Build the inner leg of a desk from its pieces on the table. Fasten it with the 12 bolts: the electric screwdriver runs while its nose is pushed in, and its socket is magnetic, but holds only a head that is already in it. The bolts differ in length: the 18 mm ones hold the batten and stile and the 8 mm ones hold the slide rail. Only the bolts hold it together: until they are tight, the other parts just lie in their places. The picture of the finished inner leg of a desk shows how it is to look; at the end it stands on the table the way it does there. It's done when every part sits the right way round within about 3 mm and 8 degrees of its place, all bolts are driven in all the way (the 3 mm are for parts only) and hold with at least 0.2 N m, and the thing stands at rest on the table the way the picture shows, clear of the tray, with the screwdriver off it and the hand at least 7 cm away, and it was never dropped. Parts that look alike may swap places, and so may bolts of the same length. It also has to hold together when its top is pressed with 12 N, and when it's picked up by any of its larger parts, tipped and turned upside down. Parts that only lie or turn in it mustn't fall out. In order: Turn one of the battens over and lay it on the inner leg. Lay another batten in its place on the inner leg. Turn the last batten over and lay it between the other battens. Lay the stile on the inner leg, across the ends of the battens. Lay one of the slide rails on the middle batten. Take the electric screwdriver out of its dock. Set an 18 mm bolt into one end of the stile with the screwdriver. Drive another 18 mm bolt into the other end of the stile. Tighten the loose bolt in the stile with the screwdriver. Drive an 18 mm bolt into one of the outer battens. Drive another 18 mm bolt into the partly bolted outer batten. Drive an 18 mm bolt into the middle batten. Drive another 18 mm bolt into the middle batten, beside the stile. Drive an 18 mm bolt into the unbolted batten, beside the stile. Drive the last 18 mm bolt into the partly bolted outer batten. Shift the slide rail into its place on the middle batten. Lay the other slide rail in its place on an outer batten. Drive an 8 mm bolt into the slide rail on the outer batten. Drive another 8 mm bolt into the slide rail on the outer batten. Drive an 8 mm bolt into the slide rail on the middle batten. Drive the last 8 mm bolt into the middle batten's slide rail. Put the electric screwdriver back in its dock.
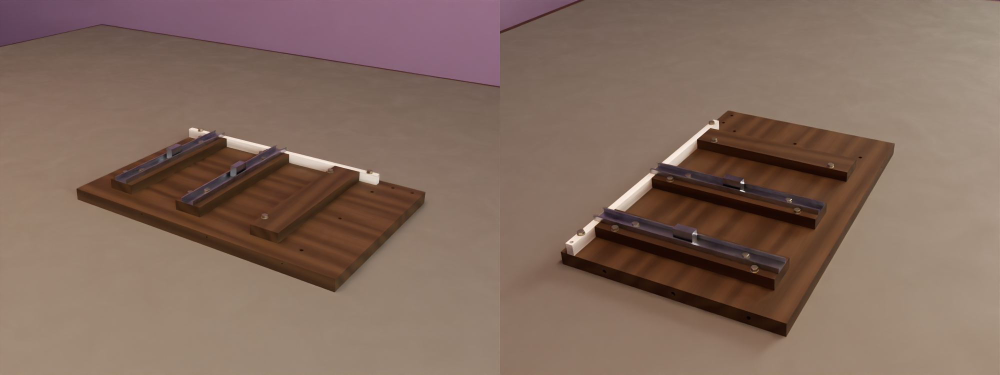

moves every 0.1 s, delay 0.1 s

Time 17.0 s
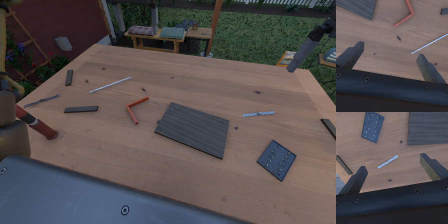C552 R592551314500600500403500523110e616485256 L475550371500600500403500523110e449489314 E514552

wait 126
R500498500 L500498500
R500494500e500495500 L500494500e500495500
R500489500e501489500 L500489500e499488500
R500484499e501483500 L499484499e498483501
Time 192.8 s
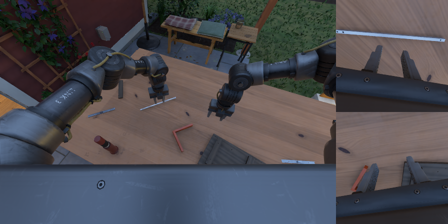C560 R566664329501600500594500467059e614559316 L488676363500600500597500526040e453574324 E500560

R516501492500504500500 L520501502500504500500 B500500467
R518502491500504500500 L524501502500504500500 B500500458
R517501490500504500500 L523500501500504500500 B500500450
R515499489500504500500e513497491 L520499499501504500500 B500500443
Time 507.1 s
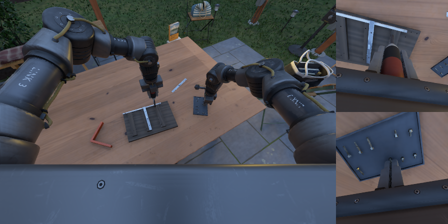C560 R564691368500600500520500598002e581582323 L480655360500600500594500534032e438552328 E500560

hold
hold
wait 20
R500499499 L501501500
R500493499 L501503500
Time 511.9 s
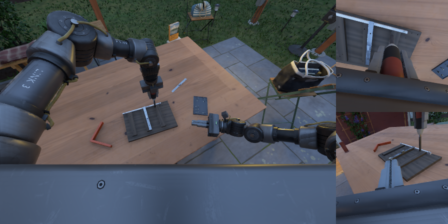C560 R532657318402509516517500599002e636601277 L480657360500600500594500535032e439554329 E500560

hold
L500504500
hold
L500504500
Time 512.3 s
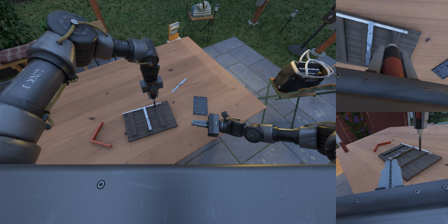C560 R532657318402509516517500599002e636601277 L480657360500600500594500535032e439554329 E500560

L500505500
hold
hold
hold
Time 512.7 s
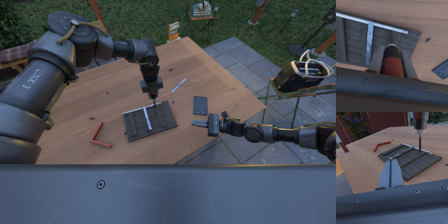C560 R532657318402509516517500599002e636601277 L480657360500600500594500535032e439554329 E500560

hold
hold
hold
L500504500
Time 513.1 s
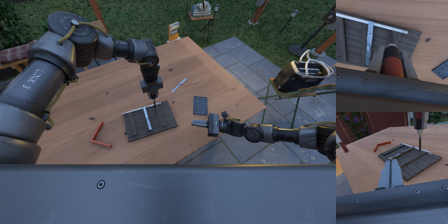C560 R532657318402509516517500599002e636601277 L480658360500600500594500535032e439554329 E500560

L500505500
hold
hold
hold
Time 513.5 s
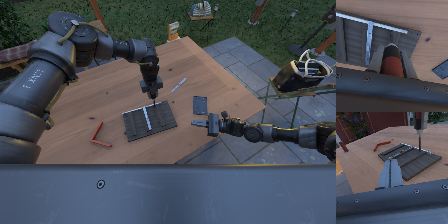C560 R532657318402509516517500599002e636601277 L480658360500600500594500535032e439555329 E500560

hold
L500505500
hold
hold
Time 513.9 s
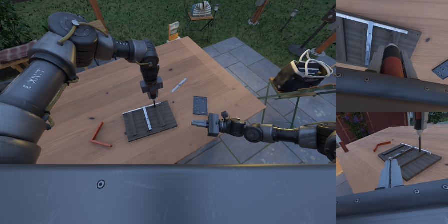C560 R532657318402509516517500599002e636601277 L480658360500600500594500535032e439555329 E500560

hold
hold
hold
hold
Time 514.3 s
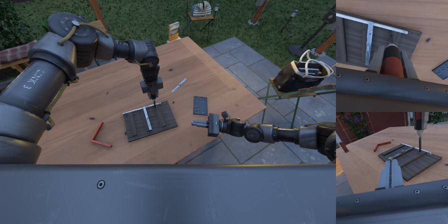C560 R532657318402509516517500599002e636601277 L480658360500600500594500535032e439555329 E500560

hold
hold
hold
hold
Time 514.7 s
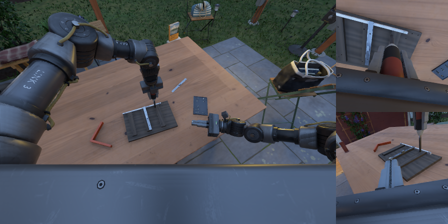C560 R532656318402509516517500599002e636601277 L480658360500600500594500535032e439555329 E500560

L500504500500500500500
hold
hold
hold
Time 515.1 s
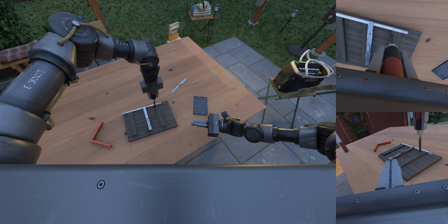C560 R532657318402509516517500599002e636601277 L480658360500600500594500535032e439555329 E500560

hold
hold
hold
hold
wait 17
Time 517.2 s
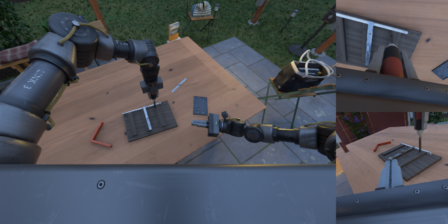C560 R532657318402509516517500599002e636601277 L480658360500600500594500535032e439555329 E500560

hold
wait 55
L499504499500500499500
L493503497502500493500e473498500
Re499499503 L486501495505500486500
